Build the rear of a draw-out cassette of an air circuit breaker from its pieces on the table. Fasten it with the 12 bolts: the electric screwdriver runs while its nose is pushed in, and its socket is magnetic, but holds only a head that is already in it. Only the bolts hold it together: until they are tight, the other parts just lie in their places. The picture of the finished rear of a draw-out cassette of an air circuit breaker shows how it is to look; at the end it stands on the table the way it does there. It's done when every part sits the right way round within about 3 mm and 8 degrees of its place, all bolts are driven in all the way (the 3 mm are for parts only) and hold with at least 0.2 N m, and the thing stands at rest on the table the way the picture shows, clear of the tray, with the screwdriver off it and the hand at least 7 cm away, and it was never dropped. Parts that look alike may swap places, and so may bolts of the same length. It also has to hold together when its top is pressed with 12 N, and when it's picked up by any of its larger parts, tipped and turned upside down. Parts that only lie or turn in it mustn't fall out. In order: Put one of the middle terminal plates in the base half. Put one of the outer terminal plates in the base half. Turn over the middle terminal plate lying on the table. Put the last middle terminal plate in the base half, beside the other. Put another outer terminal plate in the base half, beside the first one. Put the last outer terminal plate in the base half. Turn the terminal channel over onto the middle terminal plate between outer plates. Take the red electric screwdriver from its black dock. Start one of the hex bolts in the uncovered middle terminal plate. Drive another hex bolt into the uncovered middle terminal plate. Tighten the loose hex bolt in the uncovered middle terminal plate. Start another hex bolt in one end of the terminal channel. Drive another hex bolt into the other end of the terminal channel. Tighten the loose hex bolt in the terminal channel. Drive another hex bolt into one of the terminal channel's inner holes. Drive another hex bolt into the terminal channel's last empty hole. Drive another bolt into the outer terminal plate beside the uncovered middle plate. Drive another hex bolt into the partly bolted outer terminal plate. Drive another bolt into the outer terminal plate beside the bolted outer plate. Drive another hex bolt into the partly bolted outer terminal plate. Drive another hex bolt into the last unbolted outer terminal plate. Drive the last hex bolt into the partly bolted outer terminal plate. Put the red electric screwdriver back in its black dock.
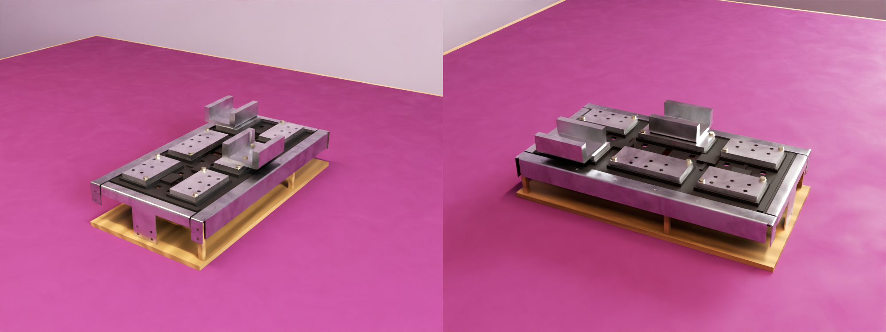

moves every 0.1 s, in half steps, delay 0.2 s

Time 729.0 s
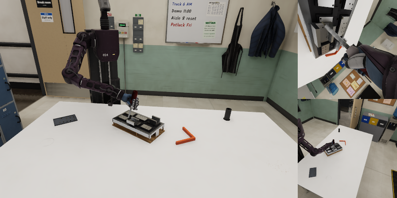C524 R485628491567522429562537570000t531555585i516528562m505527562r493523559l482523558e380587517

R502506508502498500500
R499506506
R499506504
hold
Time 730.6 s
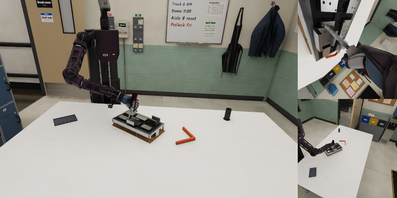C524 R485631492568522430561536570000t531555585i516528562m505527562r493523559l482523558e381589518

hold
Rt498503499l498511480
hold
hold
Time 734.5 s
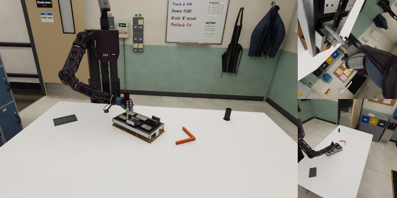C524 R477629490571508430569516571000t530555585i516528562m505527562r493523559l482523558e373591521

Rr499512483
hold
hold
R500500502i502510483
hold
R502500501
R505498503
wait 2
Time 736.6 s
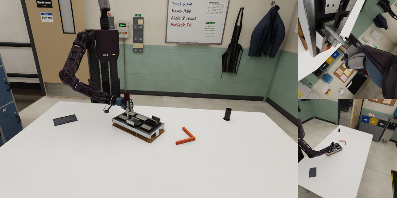C524 R477629490571509430569516571000t531555586i516528562m504527562r493523559l482523558e373591521

hold
hold
Ri503510483
hold
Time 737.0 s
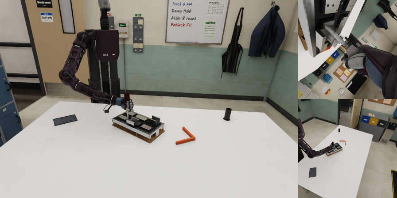C524 R478629490571509430569516571000t531555586i516528562m504527562r493523559l482523558e373591521

R500502502
R500506502
R500508502t498504498
R502508501
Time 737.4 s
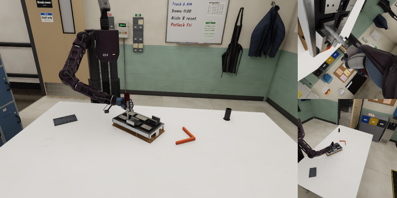C524 R478629490571508430569516571000t531555586i517528562m504527562r493523559l482523558e374591521

hold
R501506504i502510483
R499506504498500500500
hold
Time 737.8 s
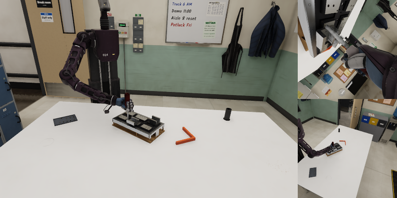C524 R478630490571509430569516571000t531555586i517528562m504527562r493523559l482523558e374591521

R497508505
Rm500510485
R499506502t497504498
hold
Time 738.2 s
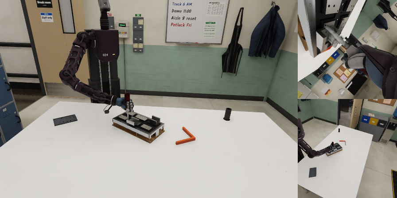C524 R478630490571509430569516571000t531555586i516528562m504527562r493523559l482523558e374591521

hold
hold
hold
hold
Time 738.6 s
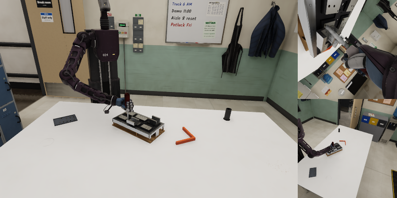C524 R478630490571509430569516571000t531555586i516528562m505527562r493523559l482523558e374591521

Re498518517
Ri501510482
R499508502
R500508500
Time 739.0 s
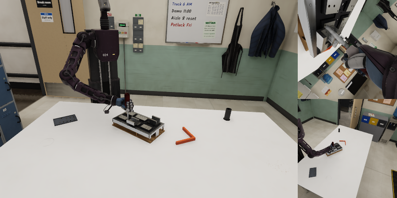C524 R478630490571509430568516571000t531555586i516528562m505527562r493523559l482523558e374592522

R500506500
R502506500
hold
R500506502
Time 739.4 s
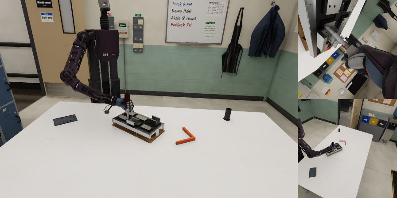C524 R478630490571509430569516571000t530555586i516528562m505527562r493523559l482523558e374593523

Rt497503498i502510483
hold
hold
hold
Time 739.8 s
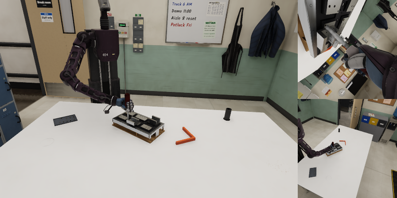C524 R478630490571509430568516571000t530555586i516528562m505527562r493523559l482523558e374593523

Rt498503498
hold
hold
Re498512509
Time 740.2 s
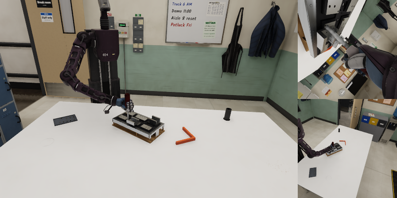C524 R478631490571509430568516571000t530555585i516528562m505527562r493523559l482523558e374593523

hold
R498502500l498512481
R498500500i503510483
R500498500
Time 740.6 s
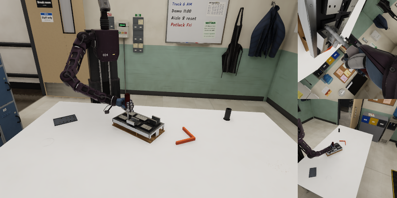C524 R478631490571509430568516571000t530555585i516528562m505527562r493523559l482523558e374594524

R500494502
R500490502t498503499
R500484502
R502478501l499512480
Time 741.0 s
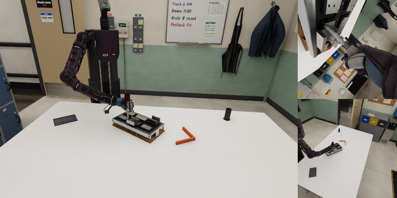C524 R478630490571509430569516571000t531555585i517528562m505527562r493523559l482523558e374594524

R503480503
R503484503i502510483
R501490504
R501492504
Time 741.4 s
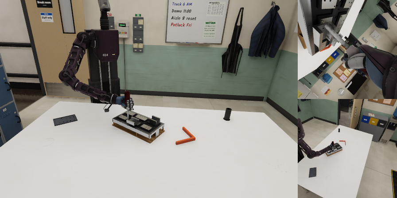C524 R478627490571508430569516571000t531555586i517528562m505527562r493523559l482523558e373593523

hold
hold
hold
hold
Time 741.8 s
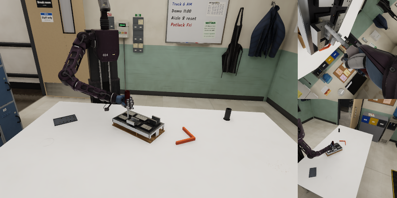C524 R478626490571508430569516571000t531555586i516528562m505527562r493523559l482523558e372592522

Rr498512484
hold
hold
hold
hold
hold
hold
hold
hold
Ri501510483
Rt498504498l498511480
hold
hold
Rr499512483
hold
Ri502510483
hold
Rl499512480
hold
Rt498503498
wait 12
Rm500510486l499512479
hold
Rt497503498
hold
hold
hold
Rt498502499
Rm500510485
hold
hold
Ri503510483
hold
hold
hold
Ri502510483
hold
hold
hold
hold
hold
hold
hold
Rt498503499l498512480
hold
hold
hold
hold
hold
Rm499510485
hold
Ri501510483
hold
hold
hold
Rt498504498
Rm500510485
hold
Ri502510483
hold
hold
hold
Rt498503498
hold
hold
hold
Rm500510484
hold
Rl499512479
hold
hold
hold
Rt498503499
hold
Rm500510485
hold
R499494502
R499486502i502510483l499512480
R492480502500502502500
R484480504503504505500
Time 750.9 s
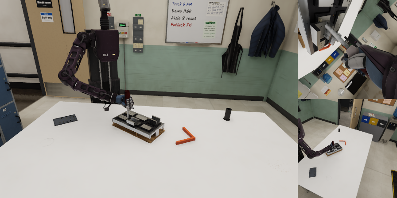C524 R478625490571508430569516571000t531555586i516528562m505527562r493523559l483523558e372592522

R472490505504508509500
R460502503505510511500r498511483
R441512504506516517500
R425518503509520520500t497503498
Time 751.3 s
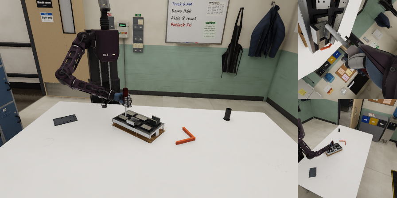C524 R474623490567512427571518569000t531555586i516528562m505527562r493523559l483523558e368590522

R413522504510524524500
R404528502511526528500l498512480
R403530500511526528500e441492528
R405528500513528528500
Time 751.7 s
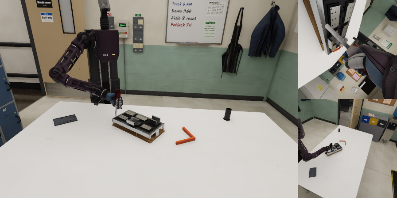C524 R457627490554526420577525559000t531555585i516528562m505527562r493523559l483523558e357589526

R407528497513528528500
R408530493511528528500
R404534494511526528500t498502499
R401532497513526528500
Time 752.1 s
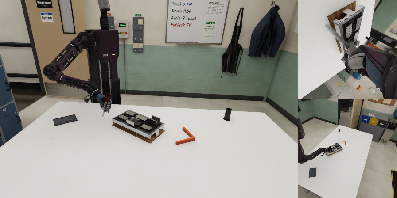C524 R437634488532541414581536547000t530555585i516528562m505527562r493523559l482523558e346587531

R401528499513528530500
R405528498511528530500
R409528499511528528500
R408528501511528528500
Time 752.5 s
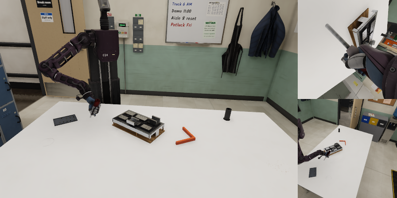C524 R416641487506551414580549535000t531555585i516528562m505527562r493523559l482523558e338582533

R407528506513528528500
R407530506513526528500r499512484
R406532504513526528500
R404534502511528528500
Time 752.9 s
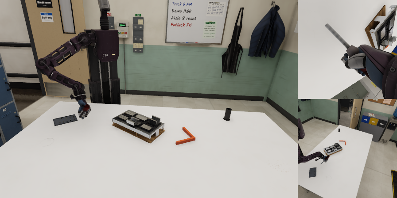C524 R397648487480556420575562525000t531555585i516528562m505527562r493523559l482523558e334579535

R403534500511528528500m499510486
R404532496511528528500
R408528495512524526500
R421526498509522522500
